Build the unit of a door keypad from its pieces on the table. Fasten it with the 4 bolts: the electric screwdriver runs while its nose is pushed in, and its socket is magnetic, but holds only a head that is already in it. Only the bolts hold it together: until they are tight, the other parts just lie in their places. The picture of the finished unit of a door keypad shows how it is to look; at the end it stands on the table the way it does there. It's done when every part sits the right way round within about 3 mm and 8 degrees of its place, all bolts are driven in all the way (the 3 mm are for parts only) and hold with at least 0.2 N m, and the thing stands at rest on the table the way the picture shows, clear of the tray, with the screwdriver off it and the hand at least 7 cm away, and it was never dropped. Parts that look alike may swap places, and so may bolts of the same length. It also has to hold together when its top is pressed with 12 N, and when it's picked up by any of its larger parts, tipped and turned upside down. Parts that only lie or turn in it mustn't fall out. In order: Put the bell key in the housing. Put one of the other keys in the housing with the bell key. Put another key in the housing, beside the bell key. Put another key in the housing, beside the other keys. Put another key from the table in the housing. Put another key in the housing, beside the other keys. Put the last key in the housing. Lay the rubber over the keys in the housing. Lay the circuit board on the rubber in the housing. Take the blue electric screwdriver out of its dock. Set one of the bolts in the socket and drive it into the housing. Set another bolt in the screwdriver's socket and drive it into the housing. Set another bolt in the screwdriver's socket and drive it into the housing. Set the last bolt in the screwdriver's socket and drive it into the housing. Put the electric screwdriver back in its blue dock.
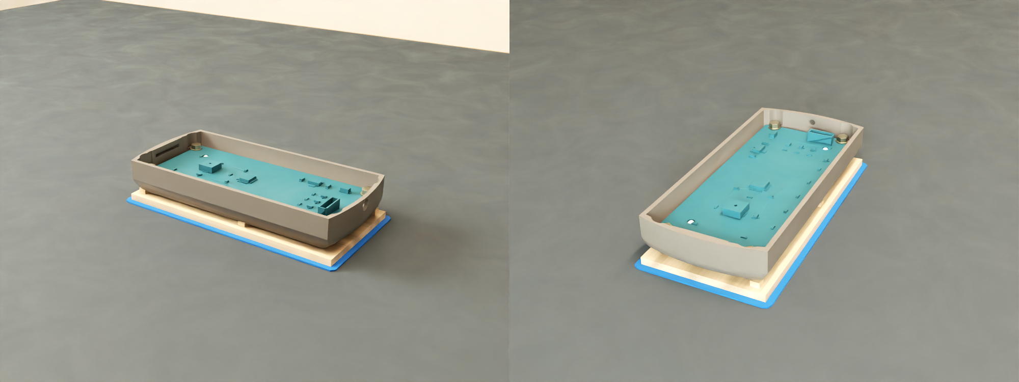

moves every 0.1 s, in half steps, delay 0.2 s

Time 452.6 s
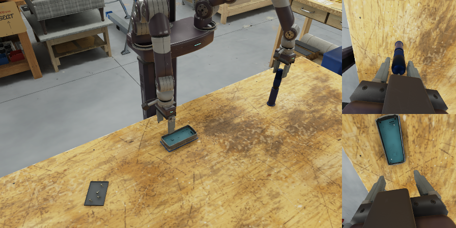C541 R491722487499600501553501415080e483601514 L640710570500600500553500415048e603597594

L499538502
L500520500
hold
L499498502
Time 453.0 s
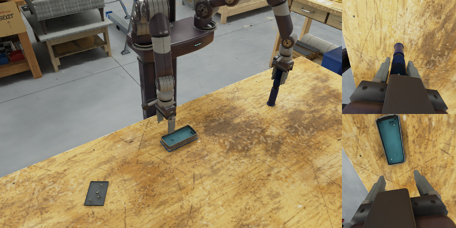C541 R491722487499600501553501415080e483601514 L640719570500600500553500415048e606604592

hold
hold
L499498502500500500460
L497498500500500500460
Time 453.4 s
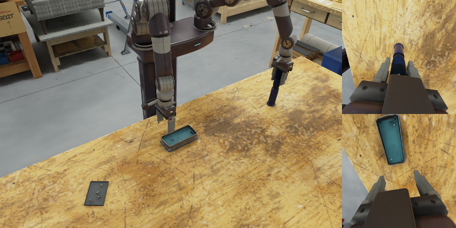C541 R491722487499600501553501415080e483601514 L640720570500600499553499415048e606605592

L497498500500500500490
L499498502500500500490
L499498502498500499490
hold
L499498502500500500500
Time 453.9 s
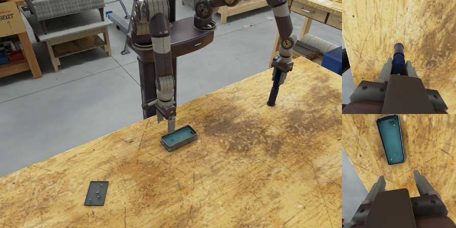C541 R491722487499600501553501415080e483601514 L640720570500600500553500415038e606605592

hold
hold
hold
hold
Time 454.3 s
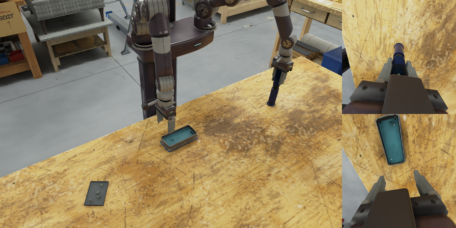C541 R491722487499600501553501415080e483601514 L640720570500600499553499415038e606605592

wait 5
L499494502
L499474502
L499450502
L499432502
L500426500
L500426500
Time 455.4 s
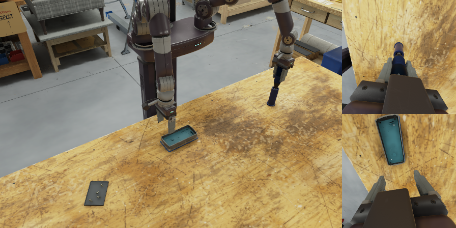C541 R491722487499600501553501415080e483601514 L640713570500600499552499415038e605601593

L499430502
L499428502
L499428502
L497442500
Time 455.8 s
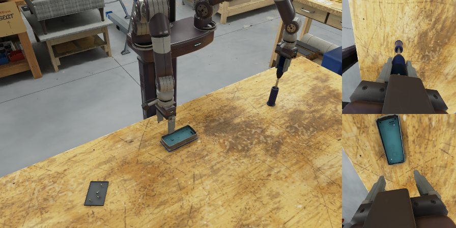C541 R491722487499600501553501415080e483601514 L640698570501600499552499415038e600592596

L496458502
L497476500
hold
L499496502
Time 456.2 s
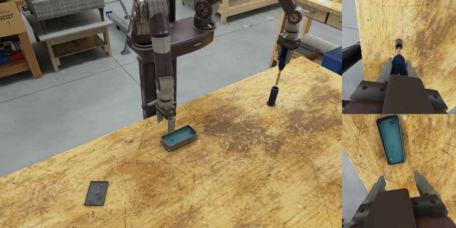C541 R491722487499600501553501415080e483601514 L640688570500600499552499415038e595586599

hold
hold
hold
hold
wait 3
